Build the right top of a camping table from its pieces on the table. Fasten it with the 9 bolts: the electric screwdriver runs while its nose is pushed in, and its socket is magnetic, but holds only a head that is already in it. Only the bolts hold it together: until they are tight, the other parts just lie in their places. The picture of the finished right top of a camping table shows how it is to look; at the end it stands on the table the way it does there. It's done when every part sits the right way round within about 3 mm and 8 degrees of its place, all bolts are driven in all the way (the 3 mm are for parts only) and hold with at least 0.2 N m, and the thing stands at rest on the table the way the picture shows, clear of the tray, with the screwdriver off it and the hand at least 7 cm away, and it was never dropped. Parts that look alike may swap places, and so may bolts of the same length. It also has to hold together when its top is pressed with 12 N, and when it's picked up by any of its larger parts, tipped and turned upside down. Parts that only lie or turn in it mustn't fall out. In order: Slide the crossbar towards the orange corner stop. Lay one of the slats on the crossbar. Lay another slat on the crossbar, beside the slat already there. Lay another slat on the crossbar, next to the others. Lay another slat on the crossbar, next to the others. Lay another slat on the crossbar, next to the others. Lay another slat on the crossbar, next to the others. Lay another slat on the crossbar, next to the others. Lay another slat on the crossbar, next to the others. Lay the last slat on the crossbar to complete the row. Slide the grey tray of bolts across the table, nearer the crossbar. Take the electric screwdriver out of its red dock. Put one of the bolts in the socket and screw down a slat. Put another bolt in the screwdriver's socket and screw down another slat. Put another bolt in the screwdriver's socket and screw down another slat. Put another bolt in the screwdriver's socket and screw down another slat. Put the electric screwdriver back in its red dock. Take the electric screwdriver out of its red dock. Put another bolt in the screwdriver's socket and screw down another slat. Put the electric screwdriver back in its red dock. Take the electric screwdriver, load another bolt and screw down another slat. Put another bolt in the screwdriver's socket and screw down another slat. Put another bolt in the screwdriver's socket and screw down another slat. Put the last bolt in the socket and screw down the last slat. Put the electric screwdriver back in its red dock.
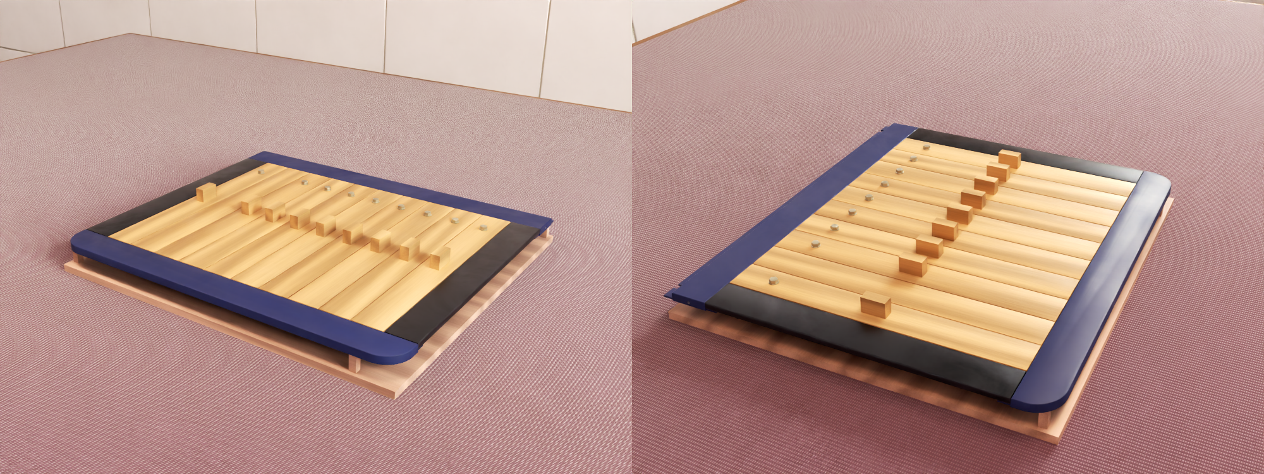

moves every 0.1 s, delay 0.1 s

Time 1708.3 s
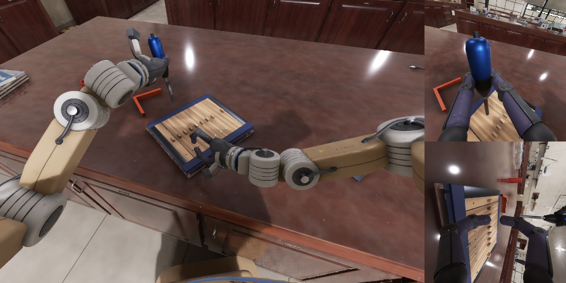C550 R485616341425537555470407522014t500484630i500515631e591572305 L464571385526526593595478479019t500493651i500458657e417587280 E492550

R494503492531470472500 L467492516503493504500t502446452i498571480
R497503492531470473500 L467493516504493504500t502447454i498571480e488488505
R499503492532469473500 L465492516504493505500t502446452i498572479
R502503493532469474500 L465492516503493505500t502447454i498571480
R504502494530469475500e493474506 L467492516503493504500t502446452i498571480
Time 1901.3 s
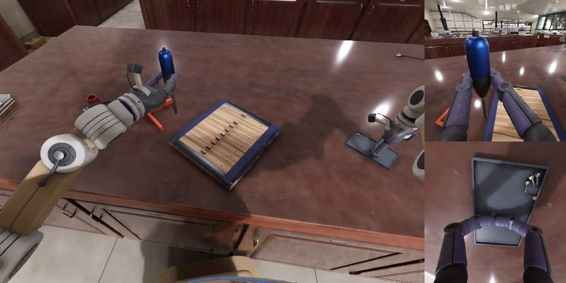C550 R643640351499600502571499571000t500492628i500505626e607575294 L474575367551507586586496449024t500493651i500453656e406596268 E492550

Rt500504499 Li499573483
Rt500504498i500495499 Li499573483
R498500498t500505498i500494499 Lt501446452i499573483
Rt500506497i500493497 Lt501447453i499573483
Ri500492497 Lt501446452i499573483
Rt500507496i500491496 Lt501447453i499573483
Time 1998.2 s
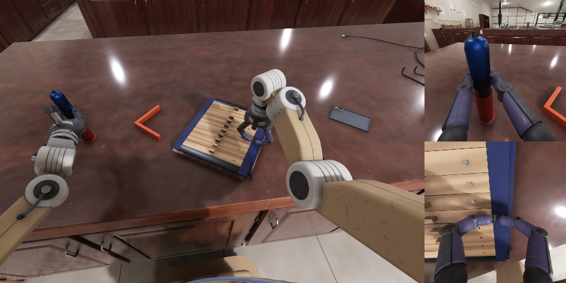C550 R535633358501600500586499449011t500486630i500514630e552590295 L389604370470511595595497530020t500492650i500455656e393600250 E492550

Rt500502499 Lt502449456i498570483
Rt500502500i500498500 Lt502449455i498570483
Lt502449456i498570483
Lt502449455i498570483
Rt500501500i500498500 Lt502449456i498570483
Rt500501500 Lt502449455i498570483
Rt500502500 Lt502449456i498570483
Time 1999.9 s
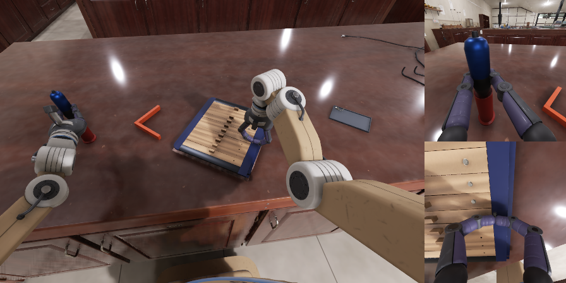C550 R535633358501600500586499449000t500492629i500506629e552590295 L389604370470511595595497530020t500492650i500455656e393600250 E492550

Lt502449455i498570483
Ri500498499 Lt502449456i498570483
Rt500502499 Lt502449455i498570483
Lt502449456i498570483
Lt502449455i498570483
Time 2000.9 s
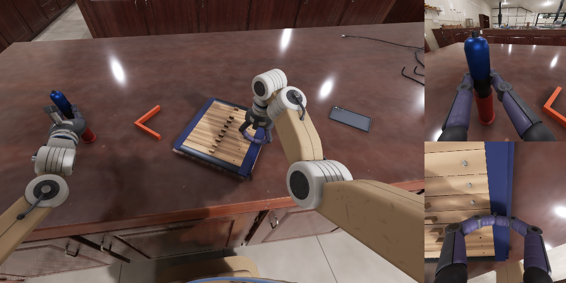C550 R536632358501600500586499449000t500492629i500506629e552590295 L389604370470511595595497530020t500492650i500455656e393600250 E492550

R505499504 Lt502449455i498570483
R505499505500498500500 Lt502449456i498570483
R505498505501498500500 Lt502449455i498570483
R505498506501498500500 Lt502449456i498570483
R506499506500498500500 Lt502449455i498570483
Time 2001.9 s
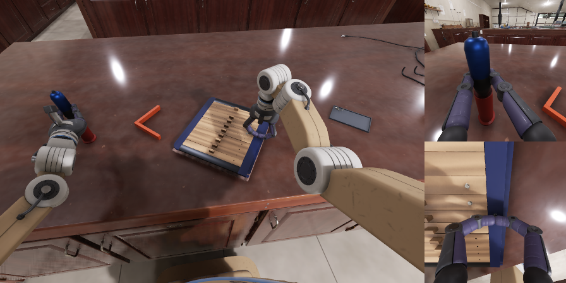C550 R541633365501600500589499454000t500492629i500506629e556584300 L389604370470511595595497530020t500492650i500455656e393600250 E492550

R503499502 Lt502449455i498570483
R502499501 Lt502449456i498570483
Lt502449455i498570483
Lt502449456i498570483
Lt502449455i498570483
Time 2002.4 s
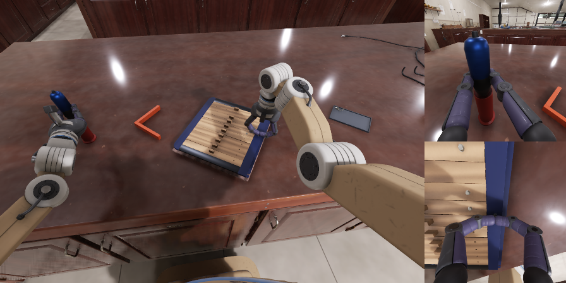C550 R542633367501600501590499456000t500492629i500506629e557583301 L389604370470511595595497530020t500492650i500455656e393600250 E492550

Lt502449456i498570483
Lt502449455i498570483
Lt502449456i498570483
Lt502449455i498570483
Lt502449456i498570483
Lt502449455i498570483
Lt502449456i498570483
Lt502449455i498570483
Lt502449456i498570483
Lt502449455i498570483
Lt502449456i498570483
Lt502449455i498570483
Lt502449456i498570483
Lt502449455i498570483
Lt502449456i498570483
Lt502449455i498570483
Lt502449456i498570483
Lt502449455i498570483
Lt502449456i498570483
Lt502449455i498570483
Lt502449456i498570483
Lt502449455i498570483
Lt502449456i498570483
Lt502449455i498570483
Lt502449456i498570483
Lt502449455i498570483
Lt502449456i498570483
Lt502449455i498570483
Lt502449456i498570483
Lt502449455i498570483
Lt502449456i498570483
Lt502449455i498570483
Lt502449456i498570483
Lt502449455i498570483
Rt500501500i500499500 Lt502449456i498570483
Rt500499500i500502501 Lt502449455i498570483
Rt500495501i500506502 Lt502449456i498570483
Rt500494501i500507502 Lt502449455i498570483
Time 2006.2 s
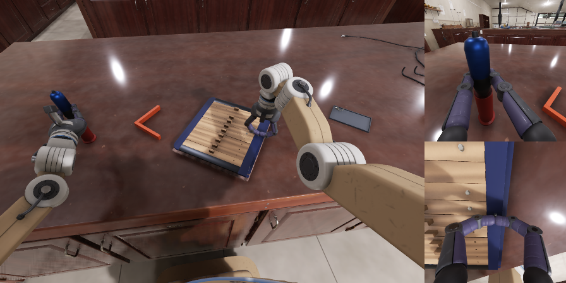C550 R542633366501600501590499456000t500492629i500506629e557583301 L389604370470511595595497530020t500492650i500455656e393600250 E492550

Ri500507502 Lt502449456i498570483
Ri500503501 Lt502449455i498570483
Ri500501500 Lt502449456i498570483
Rt500498500i500502500 Lt503449455i498570483
Lt502449456i498570483
Lt503449455i498570483
R500497499 Lt502449456i498570483
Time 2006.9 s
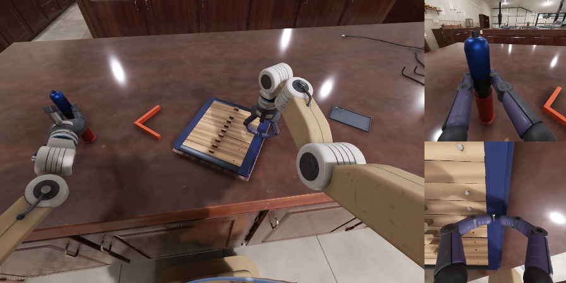C550 R542633366501600501590499456013t500485630i500515631e557583301 L389604369470511595595497530020t500492650i500455656e393600250 E492550

R500496499 Lt503449455i498570483
R500494498 Lt503449456i498570483
R501494498 Lt503449455i498570483
R501495499 Lt503449456i498570483
R501495499 Lt503449455i498570483
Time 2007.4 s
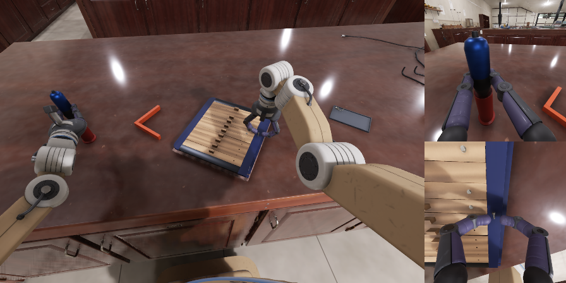C550 R542631366501600501590499456014t500484630i500515631e556583301 L389604369470511595595497530020t500492650i500455656e393600250 E492550

Lt503449456i498570483
Lt503449455i498570483
Lt503449456i498570483
Lt503449455i498570483
Lt503449456i498570483
Lt503449455i498570483
Lt503449456i498570483
Lt503449455i498570483
Lt503449456i498570483
Lt503449455i498570483
Lt503449456i498570483
Lt503449455i498570483
Lt503449456i498570483
Lt503449455i498570483
Lt503449456i498570483
Lt503449455i498570483
Lt503449456i498570483
Lt503449455i498570483
Lt503449456i498570483
Lt503449455i498570483
Lt503449456i498570483
Lt503449455i498570483
Lt503449456i498570483
Lt503449455i498570483
Lt503449456i498570483
Lt503449455i498570483
R501498498500499500500 Lt503449456i497570483
R500499499500496500500 Lt503449455i497570483
R499500499499493501500 Lt503449456i497570483
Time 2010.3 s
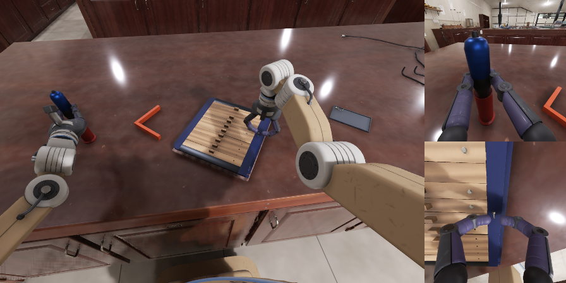C550 R542630366502600501590499457014t500484630i500515631e556583302 L389604369470511595595497530020t500492650i500455656e393600250 E492550

R500500500499492501500 Lt503449455i497570483
R500500500500492500500 Lt503449456i497570483
R500501499501495500500 Lt503449455i497570483
R500503498 Lt503449456i497570483
R501503498 Lt503449455i497570483
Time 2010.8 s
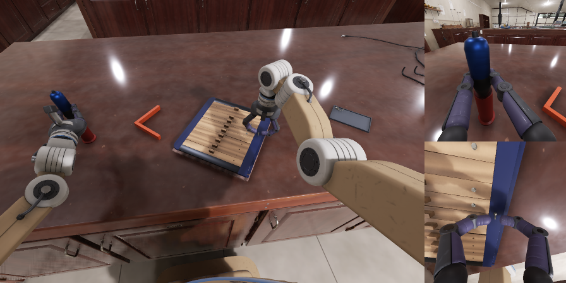C550 R542631367501600500595499467014t500484630i500515631e556582302 L389604369470511595595497530020t500492650i500455656e393600250 E492550

R501501499 Lt503449456i497570483
R501500499 Lt503449455i497570483
R501500499 Lt503449456i497570483
R501500498 Lt503449455i497570483
R501500498 Lt503449456i497570483
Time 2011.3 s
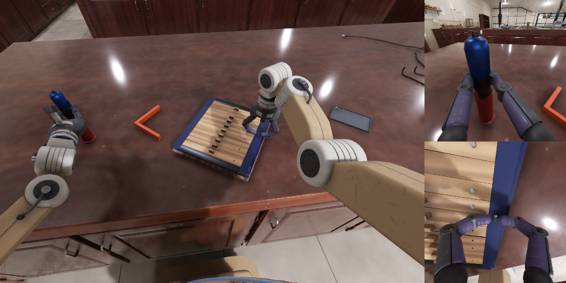C550 R542633367501600501595499467014t500484630i500515631e557582302 L389604369470511595595497530020t500492650i500455656e393600250 E492550

R500500499 Lt503449455i497570483
R500501499 Lt503449456i497570483
R501498498 Lt503449455i497570483
R501498498 Lt503449456i497570483
Lt503449455i497570483
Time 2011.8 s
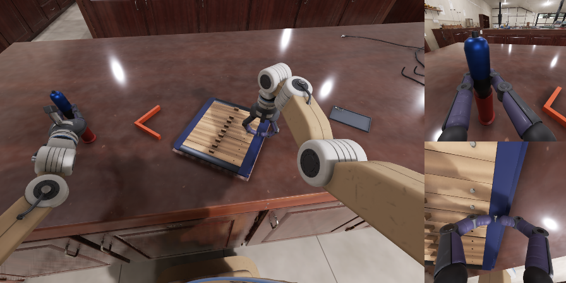C550 R542633367501600501595499467014t500485630i500515630e557582302 L389604370470511595595497530020t500492650i500455656e393600250 E492550

Lt503449456i497570483
Lt503449455i497570483
Lt503449456i497570483
Lt503449455i497570483
Lt503449456i497570483
Lt503449455i497570483
Lt503449456i497570483
Lt503449455i497570483
R500499499t500501500 Lt503449456i497570483
R500500499t500503499i500497499 Lt503449455i497570483
Rt500505498i500494497 Lt503449456i497570483
Ri500493497 Lt503449455i497570483
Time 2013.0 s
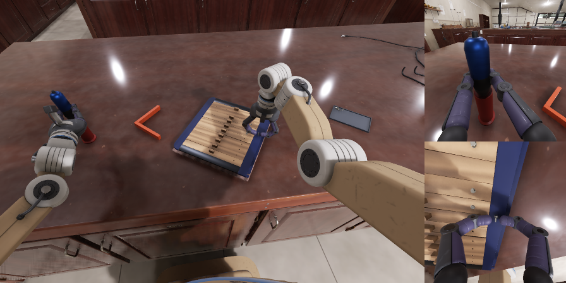C550 R542633367501600501595499467009t500487629i500513629e557582302 L389604370470511595595497530020t500492650i500455656e393600250 E492550

Rt500503499 Lt503449456i497570483
Rt500502499i500496499 Lt503449455i497570483
Rt500502499 Lt503449456i497570483
Rt500502500i500497500 Lt503449455i497570483
Rt500503500 Lt503449456i497570483
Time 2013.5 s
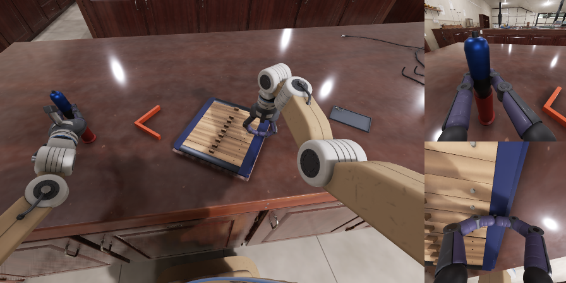C550 R542633367501600501595499467000t500491628i500507627e557582302 L389604369470511595595497530020t500492650i500455656e393600250 E492550

Ri500497500 Lt503449455i497570483
Rt500503499i500497499 Lt503449456i497570483
Lt503449455i497570483
Rt500499502i500502502 Lt503449456i497570483
Lt503449455i497570483
Rt500500501i500501501 Lt503449456i497570483
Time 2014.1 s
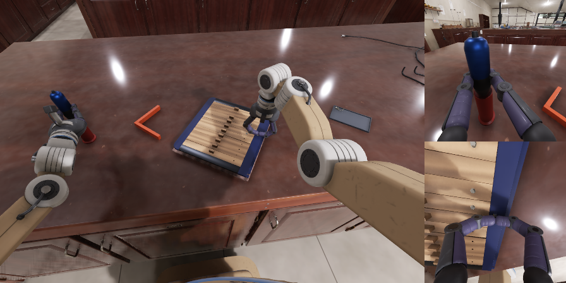C550 R542633367501600501595499467000t500492629i500507629e557582302 L389604369470511595595497530020t500492650i500455656e393600250 E492550

R501500498t500502499i500497498 Lt503449455i497570483
Rt500503498i500495497 Lt503449456i497570483
R501499498t500502499i500497498 Lt503449455i497570483
Rt500502499i500497499 Lt503449456i497570483
Rt500503499i500496498 Lt503449455i497570483
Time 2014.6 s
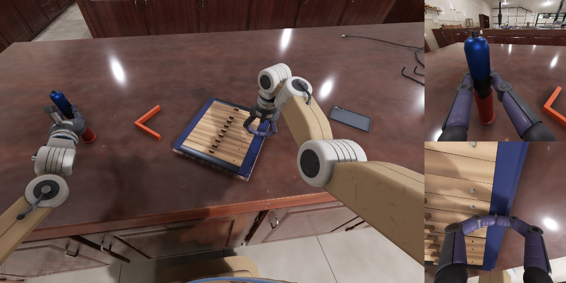C550 R542633367501600501595499467000t500493629i500507629e557582302 L389604370470511595595497530020t500492650i500455656e393600250 E492550

Ri500495498 Lt503449456i497570483
Lt503449455i497570483
Lt503449456i497570483
Rt500504498 Lt503449455i497570483
Lt503449456i497570483
Re498502498 Lt503449455i497570483
Rt500506497i500491495 Lt503449456i497570483
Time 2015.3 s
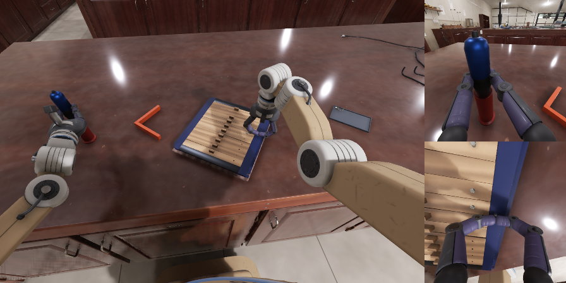C550 R542633367501600501595499467000t500493629i500507630e557582302 L389604370470511595595497530020t500492650i500455656e393600250 E492550

Rt500507496i500489494 Lt503449455i497570483
Rt500508495i500488493 Lt503449456i497570483
Ri500487492 Lt503449455i497570483
Rt500509494i500486491 Lt503449456i497570483
Lt503449455i497570483
Ri500485490 Lt503449456i497570483
Rt500510493i500484490 Lt503449455i497570483
Rt500511493i500484489 Lt503449456i497570483
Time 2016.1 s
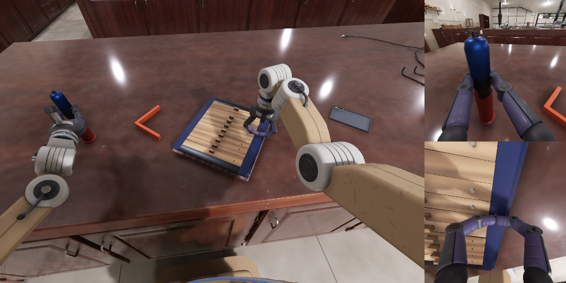C550 R542633367501600501595499467000t500493629i500507630e556583301 L389604370470511595595497530020t500492650i500455656e393600250 E492550

R501498499i500483489 Lt503449455i497570483
Rt500512492i500482488 Lt503449456i497570483
R500499498 Lt503449455i497570483
R500499498t500512491i500481486 Lt503449456i497570483
Lt503449455i497570483
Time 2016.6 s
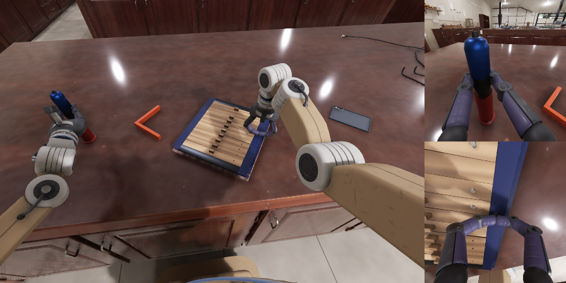C550 R541633367501600501595499467000t500494629i500507630e556583301 L389604370470511595595497530020t500492650i500455656e393600250 E492550

Rt500509493i500484489 Lt503449456i497570483
Rt500507495i500487492 Lt503449455i497570483
R501498499t500505497i500491495 Lt503449456i497570483
Rt500502498i500495497 Lt503449455i497570483
Rt500503498i500494497 Lt503449456i497570483
Ri500493496 Lt503449455i497570483
Rt500505497 Lt503449456i497570483
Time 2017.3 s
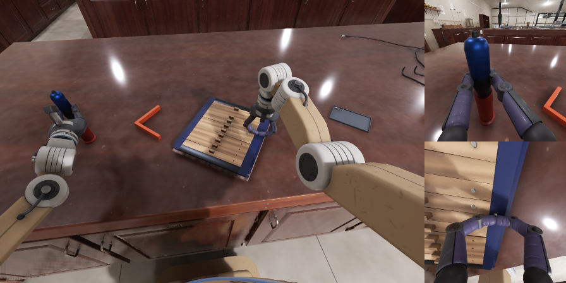C550 R541633367501600501595499467000t500493629i500507630e556583301 L389604369470511595595497530020t500492650i500455656e393600250 E492550

Ri500492495 Lt503449455i497570483
R501498498i500491494 Lt503449456i497570483
Rt500506496i500490494 Lt503449455i497570483
Ri500490493 Lt503449456i497570483
Rt500507496i500489493 Lt503449455i497570483
Rt500507495i500488492 Lt503449456i497570483
R501497498t500505497i500492495 Lt503449455i497570483
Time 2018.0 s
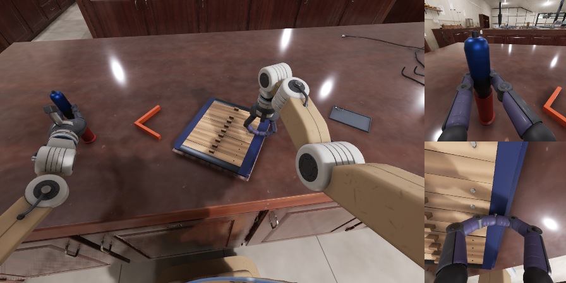C550 R542633367501600501595499467000t500494629i500507630e556583301 L389604369470511595595497530020t500492650i500455656e393600250 E492550

Rt500502499i500496498 Lt503449456i497570483
Lt503449455i497570483
Lt503449456i497570483
R500498499i500495497 Lt503449455i497570483
Rt500503498i500494496 Lt503449456i497570483
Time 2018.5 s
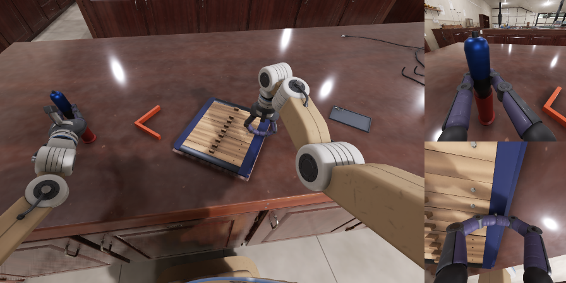C550 R542632367501600501595499467000t500494630i500507630e556583301 L389604369470511595595497530020t500492650i500455656e393600250 E492550

R500497499t500504498i500493496 Lt503449455i497570483
R501496498t500504497 Lt503449456i497570483
R501495498t500505497i500492495 Lt503449455i497570483
R501494498i500491495 Lt503449456i497570483
R501493499i500490494 Lt503449455i497570483
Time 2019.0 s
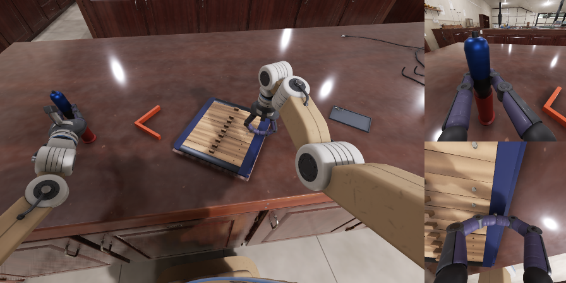C550 R542631367501600501595499467000t500494629i500506630e556583301 L389604369470511595595497530020t500492650i500455656e393600250 E492550

R501493499t500506496i500489493 Lt503449456i497570483
R501494499i500491494 Lt503449455i497570483
R500495498t500503498i500495496 Lt503449456i497570483
Rt500502499i500496497 Lt503449455i497570483
Lt503449456i497570483
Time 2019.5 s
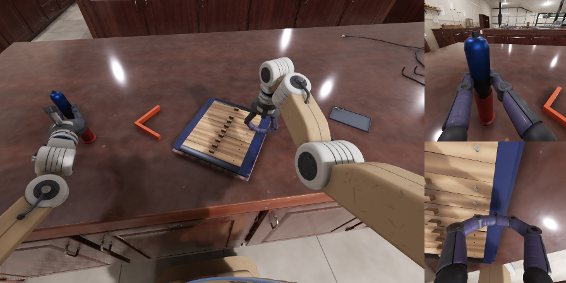C550 R541629367501600501595500467000t500494629i500506630e555583302 L389604369470511595595497530020t500492650i500455656e393600250 E492550

Lt503449455i497570483
Lt503449456i497570483
Lt503449455i497570483
Lt503449456i497570483
Lt503449455i497570483
Lt503449456i497570483
Lt503449455i497570483
Lt503449456i497570483
Lt503449455i497570483
Lt503449456i497570483
Lt503449455i497570483
Lt503449456i497570483
Lt503449455i497570483
Lt503449456i497570483
Lt503449455i497570483
R501498499 Lt503449456i497570483
Lt503449455i497570483
Lt503449456i497570483
Lt503449455i497570483
Lt503449456i497570483
Lt503449455i497570483
Lt503449456i497570483
Lt503449455i497570483
Lt503449456i497570483
Lt503449455i497570483
Ri500495497 Lt503449456i497570483
Lt503449455i497570483
Lt503449456i497570483
Lt503449455i497570483
Lt503449456i497570483
Lt503449455i497570483
Lt503449456i497570483
Lt503449455i497570483
Lt503449456i497570483
Lt503449455i497570483
Lt503449456i497570483
Lt503449455i497570483
Lt503449456i497570483
Lt503449455i497570483
Lt503449456i497570483
Lt503449455i497570483
Lt503449456i497570483
Lt503449455i497570483
Lt503449456i497570483
Lt503449455i497570483
L501497499t503449456i497570483
L501496499t503449455i497570483
L501494499t503449456i497570483
L501488499t503449455i497570483
L501482499t503449456i497570483
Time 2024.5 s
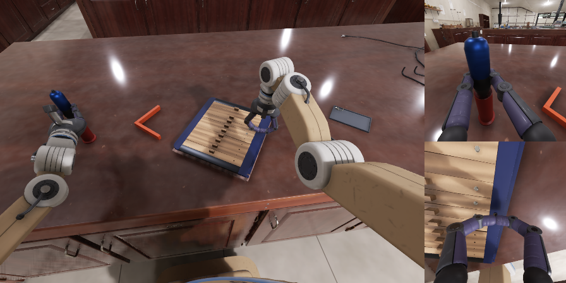C550 R542629367501600501595499467000t500494629i500506630e556583302 L389603369470511595595496530020t500492650i500455656e393600250 E492550

L501475499t503449455i497570483
L501470499t503449456i497570483
L501464499t503449455i497570483
L501460499t503449456i497570483e491489509
L501460499t503449455i497570483
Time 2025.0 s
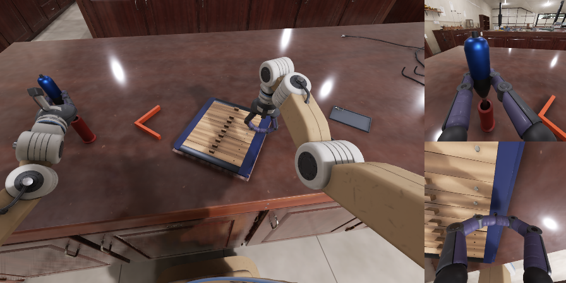C550 R542629367501600501595499467000t500494629i500506630e556583302 L389590369470511595595496530020t500492650i500455656e391598252 E492550

L500462499t503449456i497570483
L500465499t503449455i497570483
L500468499t503449456i497570483
L501477499t503449455i497570483
L501485499t503449456i497570483
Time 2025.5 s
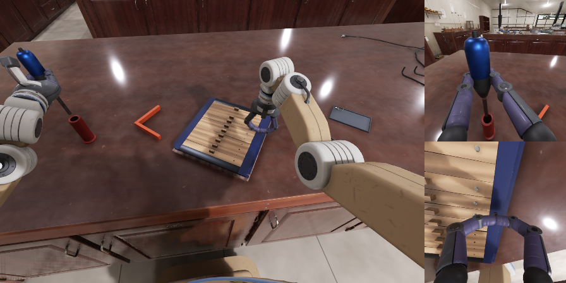C550 R542629367501600501595499467000t500494629i500506630e556583302 L389572369470511595595496530020t500492650i500455656e387592256 E492550

Lt503449455i497570483
L501496499t503449456i497570483
Lt503449455i497570483
Lt503449456i497570483
Lt503449455i497570483
Lt503449456i497570483
Lt503449455i497570483
Lt503449456i497570483
Lt503449455i497570483
Lt503449456i497570483
Lt503449455i497570483
Lt503449456i497570483
Lt503449455i497570483
Lt503449456i497570483
Ri500495496 Lt503449455i497570483
Lt503449456i497570483
Lt503449455i497570483
Lt503449456i497570483
Lt503449455i497570483
Lt503449456i497570483
Rt500501500 Lt503449455i497570483
Lt503449456i497570483
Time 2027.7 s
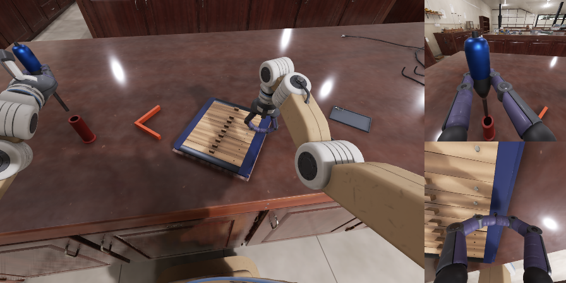C550 R542629367501600501595499467000t500494629i500506630e556583302 L389571370470511595595496530020t500492650i500455656e387592257 E492550

Lt503449455i497570483
Lt503449456i497570483
Lt503449455i497570483
Lt503449456i497570483
Lt503449455i497570483
Lt503449456i497570483
Lt503449455i497570483
Lt503449456i497570483
Lt503449455i497570483
Lt503449456i497570483
Lt503449455i497570483
Lt503449456i497570483
Lt503449455i497570483
Lt503449456i497570483
Lt503449455i497570483
Lt503449456i497570483
R501497498 Lt503449455i497570483
R501494498 Lt503449456i497570483
R501492498 Lt503449455i497570483
R501491499 Lt503449456i497570483
